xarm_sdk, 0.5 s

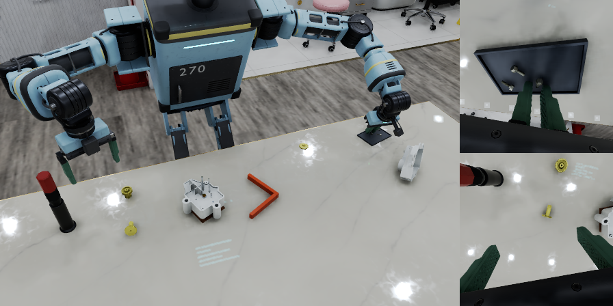R 479 -411 269, 0 1 -100, -37 93 0, 108. L 336 607 18, -41 7 -91, -16 -99 -1, 13. Camera 1219 -309 910, -70 25 -67, 34 94 0
right.set_servo_cartesian([479.5, -410.8, 269.3, 179.7, 0.4, -158.1])
right.set_gripper_position(838)
left.set_servo_cartesian([335.6, 606.6, 18.2, -179.4, 24.6, -8.9])
left.set_gripper_position(99)

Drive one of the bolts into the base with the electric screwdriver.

right.set_servo_cartesian([479.2, -410.6, 269.4, 179.7, 0.4, -158.0])
left.set_servo_cartesian([335.3, 606.8, 18.1, -179.4, 24.6, -8.9])
left.set_gripper_position(0)
